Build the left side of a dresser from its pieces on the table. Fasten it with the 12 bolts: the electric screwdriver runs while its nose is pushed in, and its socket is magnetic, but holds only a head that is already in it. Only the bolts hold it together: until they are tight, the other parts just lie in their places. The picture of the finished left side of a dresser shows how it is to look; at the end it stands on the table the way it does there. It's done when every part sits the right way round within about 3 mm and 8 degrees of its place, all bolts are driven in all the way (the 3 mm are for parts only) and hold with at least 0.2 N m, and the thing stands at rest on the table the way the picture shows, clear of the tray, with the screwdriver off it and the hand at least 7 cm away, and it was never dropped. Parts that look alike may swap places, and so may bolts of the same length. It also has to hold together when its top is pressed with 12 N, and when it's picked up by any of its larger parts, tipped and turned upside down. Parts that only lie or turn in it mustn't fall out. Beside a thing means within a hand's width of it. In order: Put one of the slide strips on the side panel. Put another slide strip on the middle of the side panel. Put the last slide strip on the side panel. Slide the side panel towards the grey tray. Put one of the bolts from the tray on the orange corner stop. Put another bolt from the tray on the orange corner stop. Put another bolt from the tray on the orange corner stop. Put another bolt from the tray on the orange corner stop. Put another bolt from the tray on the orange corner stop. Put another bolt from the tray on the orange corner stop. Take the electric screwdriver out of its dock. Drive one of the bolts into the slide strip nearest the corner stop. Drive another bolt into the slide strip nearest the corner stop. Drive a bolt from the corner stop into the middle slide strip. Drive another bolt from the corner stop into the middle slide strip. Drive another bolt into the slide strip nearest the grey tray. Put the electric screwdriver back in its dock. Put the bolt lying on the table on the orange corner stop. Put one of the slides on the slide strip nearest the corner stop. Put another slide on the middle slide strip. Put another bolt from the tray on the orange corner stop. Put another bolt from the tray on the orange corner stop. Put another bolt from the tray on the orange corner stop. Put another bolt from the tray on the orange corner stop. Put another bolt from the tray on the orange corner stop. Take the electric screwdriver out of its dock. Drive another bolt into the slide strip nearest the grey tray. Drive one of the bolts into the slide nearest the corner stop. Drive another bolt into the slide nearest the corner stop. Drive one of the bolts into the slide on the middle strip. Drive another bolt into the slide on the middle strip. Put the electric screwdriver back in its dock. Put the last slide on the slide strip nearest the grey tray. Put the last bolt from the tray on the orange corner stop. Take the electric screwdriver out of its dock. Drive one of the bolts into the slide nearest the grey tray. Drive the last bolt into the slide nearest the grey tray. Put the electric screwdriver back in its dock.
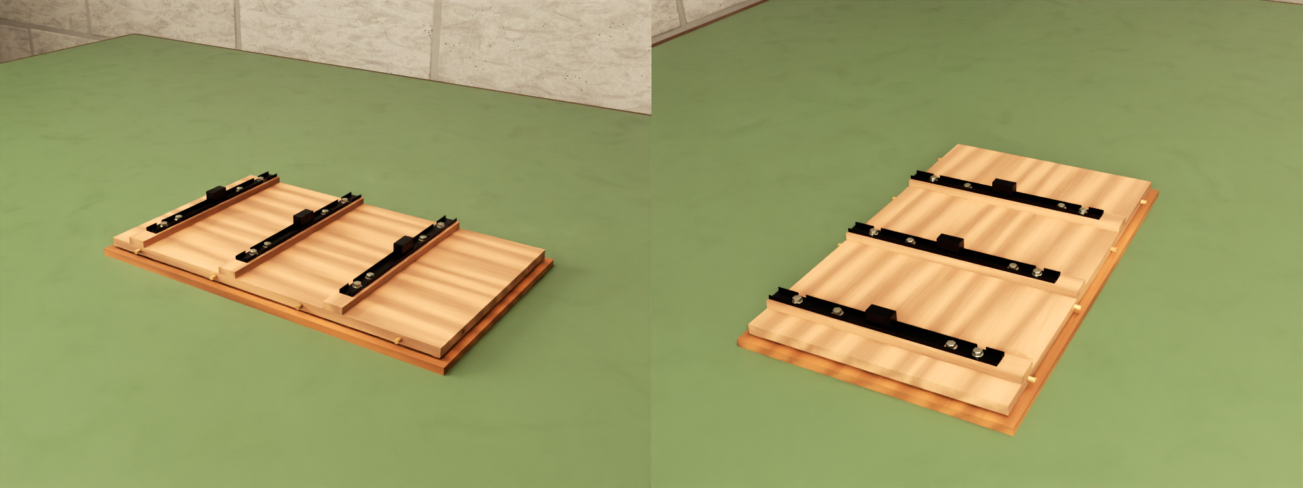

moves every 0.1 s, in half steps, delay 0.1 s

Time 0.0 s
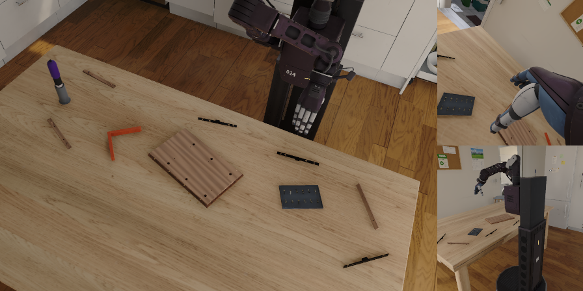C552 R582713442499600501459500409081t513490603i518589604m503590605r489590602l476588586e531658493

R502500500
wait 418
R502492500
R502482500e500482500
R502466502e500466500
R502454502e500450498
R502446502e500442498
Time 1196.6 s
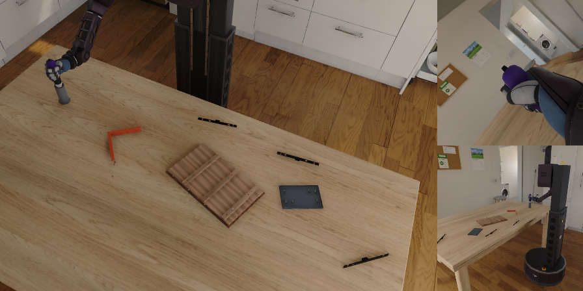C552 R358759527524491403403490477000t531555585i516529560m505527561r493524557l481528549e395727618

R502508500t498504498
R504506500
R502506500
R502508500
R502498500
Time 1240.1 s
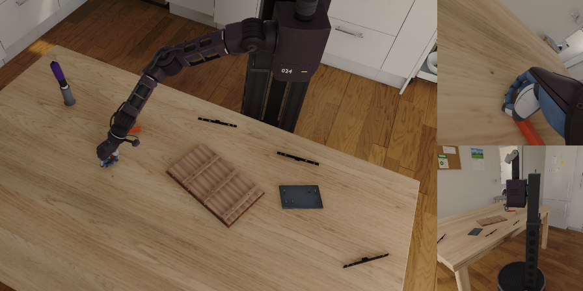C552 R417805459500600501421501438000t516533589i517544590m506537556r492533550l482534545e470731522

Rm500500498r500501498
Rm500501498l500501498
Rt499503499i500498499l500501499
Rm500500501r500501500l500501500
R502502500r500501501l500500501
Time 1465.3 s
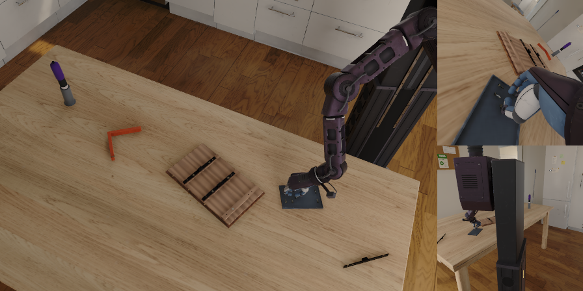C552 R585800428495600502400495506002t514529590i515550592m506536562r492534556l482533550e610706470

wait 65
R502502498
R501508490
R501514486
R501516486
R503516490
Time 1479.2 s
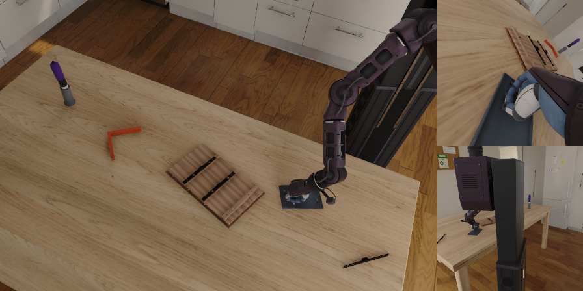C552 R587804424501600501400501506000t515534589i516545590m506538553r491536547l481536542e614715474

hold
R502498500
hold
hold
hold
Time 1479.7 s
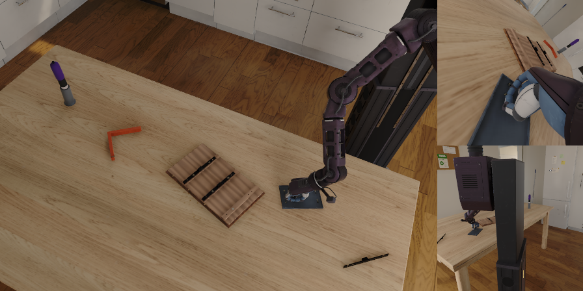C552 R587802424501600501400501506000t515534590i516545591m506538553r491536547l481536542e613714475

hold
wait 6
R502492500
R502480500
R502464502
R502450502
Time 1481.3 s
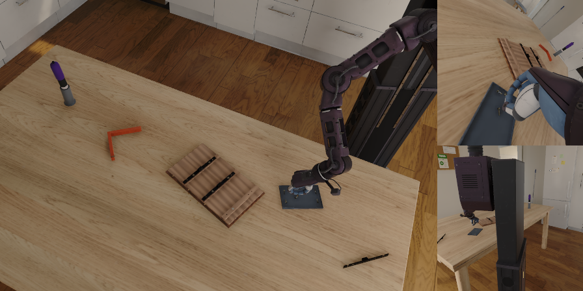C552 R587790424500600501400500506000t515534590i516545591m506538553r491536547l481536542e606706479

R500488500
hold
hold
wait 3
B500499500
B499496500
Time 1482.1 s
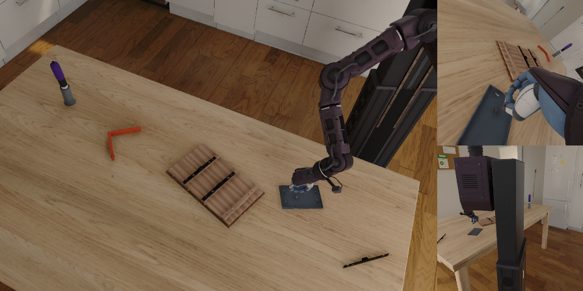C552 R587787424501600501400501506000t515534590i516545591m506538553r491536547l481536542e605705479

B498492500
B496487500
B495483500
Rt499503499 B494479500
B493475500
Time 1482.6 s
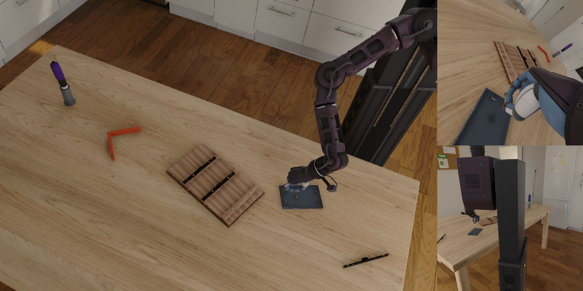C552 R582787425501600501400501506000t515534590i516545591m506538553r491536547l481536542e600705481

B492471500
Rt500503499 B491467500
B490463500
B489459501
B488457501
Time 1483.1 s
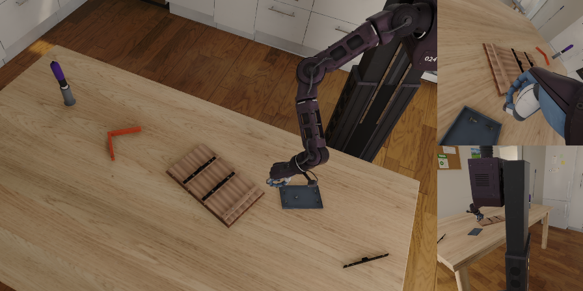C552 R566787429500600501400500506000t515534590i516545591m506538553r491536547l481536542e584705485

B487453500
B486450500
B486448500
B485445500
B485444500
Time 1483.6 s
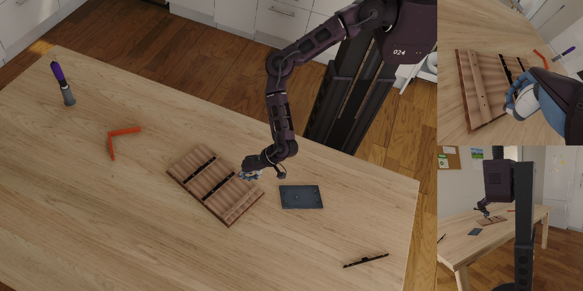C552 R542787436501600501400500506000t515534590i516545591m506538553r491536547l481536542e560705491

B484440501
B483440501
B482438500
B482436500
B483435500
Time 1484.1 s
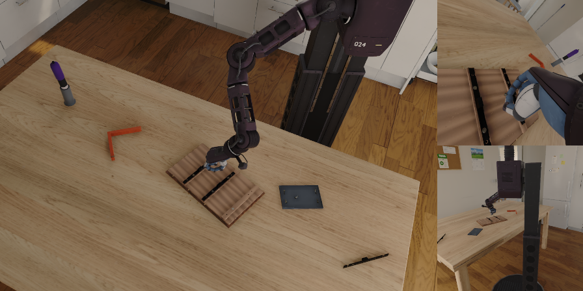C552 R511787444501600501400501505000t515534590i516545591m506538553r491536547l481536542e529705500

B482435500
B482435500
B482434501
B482434501
B482434500
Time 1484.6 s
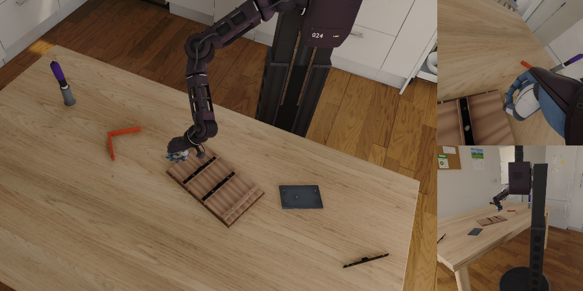C552 R477787453501600501400501505000t515534590i516545591m506538553r491536547l481536542e495705509

B482436500
B483437500
B483438501
Rt501503499 B484440500
B483441500
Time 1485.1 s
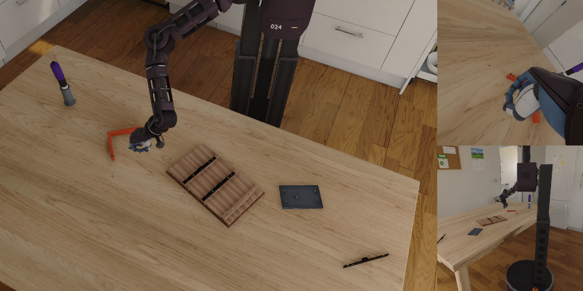C552 R444787462501600501400501505000t515534590i516545591m506538553r491536547l481536542e462705518

B484443500
B485446501
B486448500
B487451500
B488454500
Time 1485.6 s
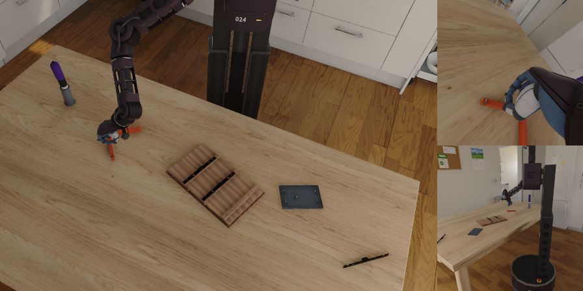C552 R415787470501600501400501505000t515534590i516545591m506538553r491536547l481536542e432705525

B488458501
B489461500
B490464500
B491468500
B492472501
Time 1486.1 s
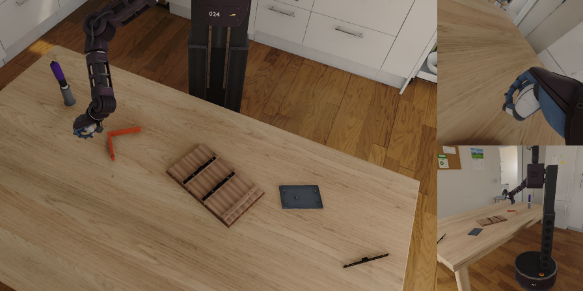C552 R393787476501600501400501505000t515534590i516545591m506538553r491536547l481536542e411705531

B493476500
B495480500
B496483500
B497488500
B498492500
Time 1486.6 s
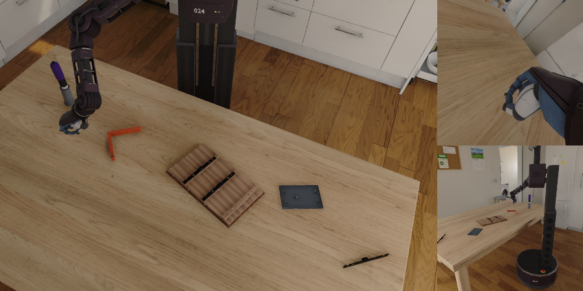C552 R381787479501600501400501505000t515534590i516545591m506538553r491536547l481536542e399705534

hold
hold
hold
R502498500
hold
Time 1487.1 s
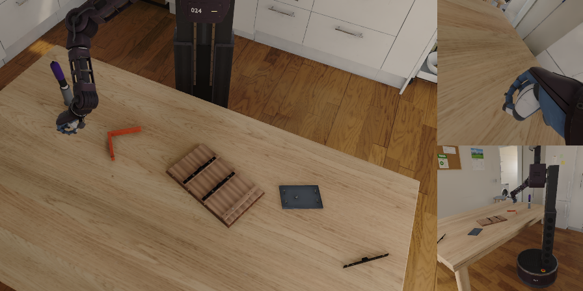C552 R379787479501600501400500505000t515534590i516545591m506538553r491536547l481536542e397705535

hold
hold
hold
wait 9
R506500498500494500500
R514500497500484502500
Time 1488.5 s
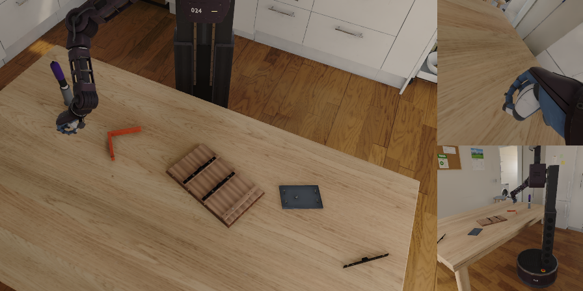C552 R379787479501600501400501505000t515534590i516545591m506538553r491536547l481536542e397705535

R522500496500472502500
R533502492500458504500
R539504491500448504500
R545504491498442504500
R547502492498438504500
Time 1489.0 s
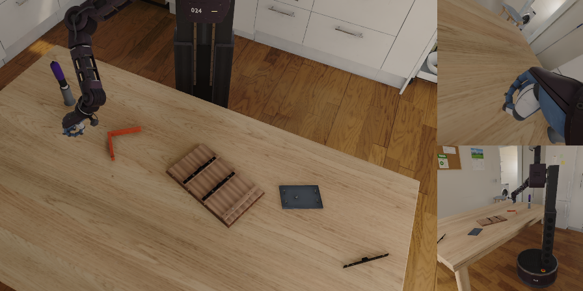C552 R385787477498600501403498474000t515534590i516545591m506538553r491536547l481536542e395704537

R549504492498436504500
R547506490498438506500
R545506489496438504500
R545506489496438502500
R545506491496438502500e494490506
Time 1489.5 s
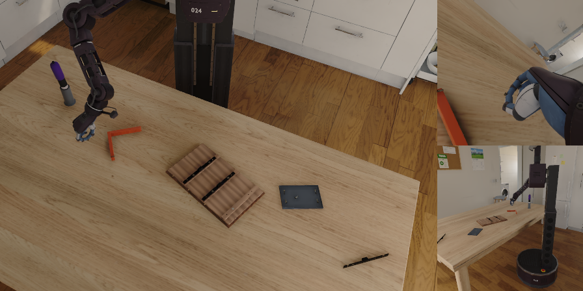C552 R397789475495600497430494429000t515534590i516545591m506538553r491536547l481536542e394703540

R545506489494438502500i500495497
R543506487494438502500
R543506489494438502500i501495497
R543504489494438502500
R545502489494440500500
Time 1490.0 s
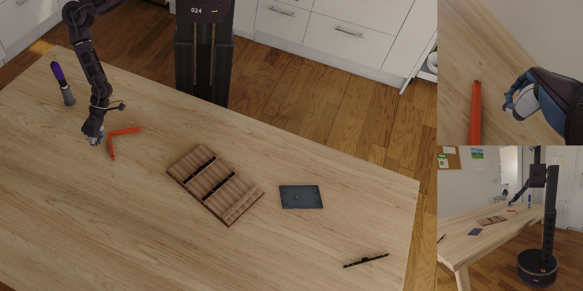C552 R407790472496599490474489404000t515534590i516545591m506538553r491536547l481536542e393702542

R541502489496444500500
R539504491496448500500
R533502492496454500500
R529508494496462498500
R519518493498474498500
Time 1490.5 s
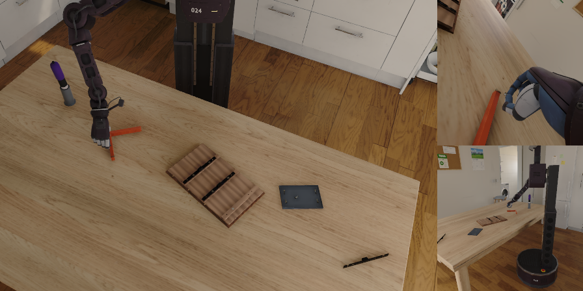C552 R416791470501599486518486403000t515534590i516545591m506538553r491536547l481536542e393703541

R512530497498484500500t500504498
R506528498
R506522500500498500500
R504510500
hold
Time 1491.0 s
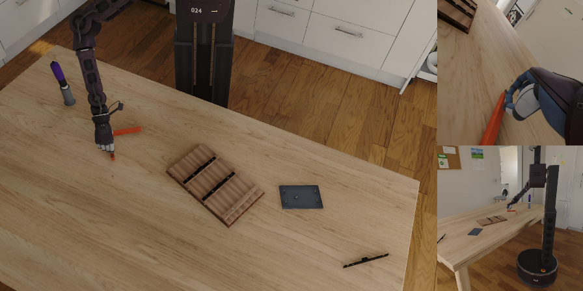C552 R418797469504599485528485405000t515534590i516544591m506538553r491536547l481536542e397710542

hold
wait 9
R500504498
R500508496
R500510496500502502500
R500508498
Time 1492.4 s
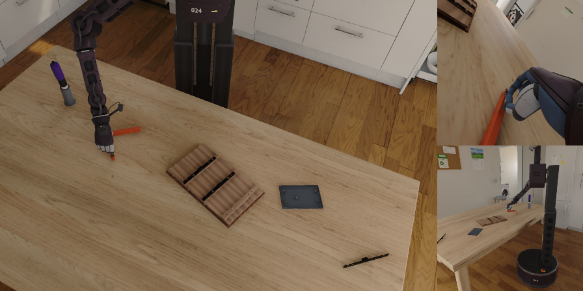C552 R418798469504599485528485405000t515534590i516544591m506538553r491536547l481536542e398711541

R502506500
R502504500
hold
hold
R502500500
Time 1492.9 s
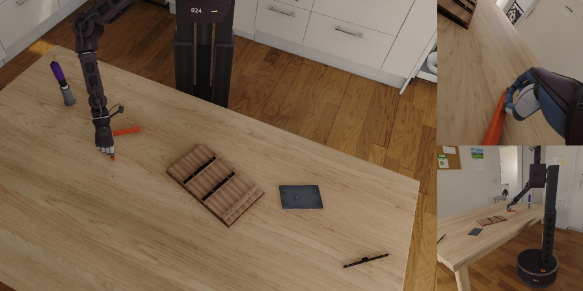C552 R418800468503599485527485405000t515534590i516544591m506538553r491536547l481536542e399712541

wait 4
R502500500
hold
hold
R502500500
R502502500
R502504500t499504498
R500502500
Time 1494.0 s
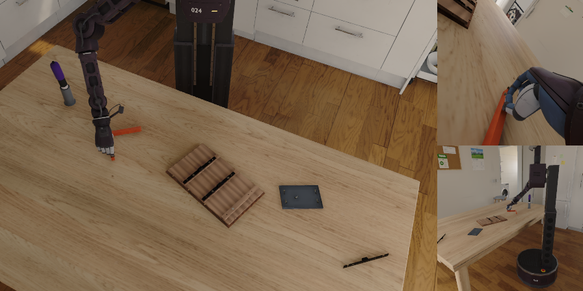C552 R418800468503599485527485405000t515534590i516545591m506538553r491536547l481536542e399713541

R498502500
R496500498
R494500498
hold
R498500498500500500500
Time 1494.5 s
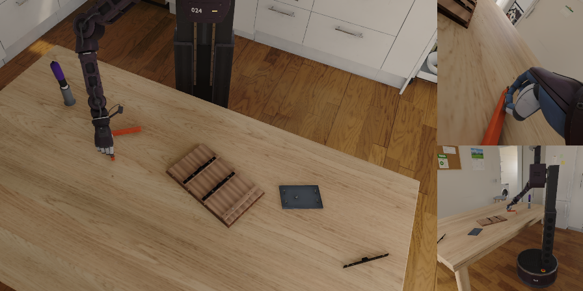C552 R417800468503599485527485405000t515534590i516545591m506538553r491536547l481536542e399713541

hold
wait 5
Rt500502499i500497498
Rt501500500i500499500
Rt500498500i500502500
Rt500496500i500504500
